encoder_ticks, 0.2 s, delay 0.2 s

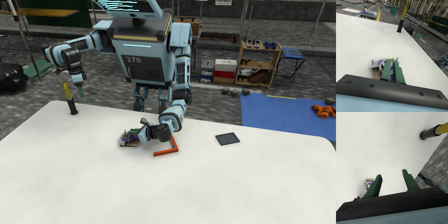R joints 107 45 -74 108 -92 102 -65, 479 -215 241, 1 0 -100, -80 -60 -1, 56. L joints 61 10 -17 57 88 -96 90, 538 74 73, -23 -91 -34, -97 24 0, 8. Torso joints 433. Base. Camera 1319 462 818, -79 -19 -59, -23 97 -1
3265,2563,1204,3281,1006,3205,1314,56,2745,2159,1855,2694,3047,958,3067,8,433,0,0,2048

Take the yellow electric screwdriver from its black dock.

3280,2742,1221,3393,1063,3211,1106,56,2750,2160,1853,2694,3049,949,3064,9,431,0,0,2048
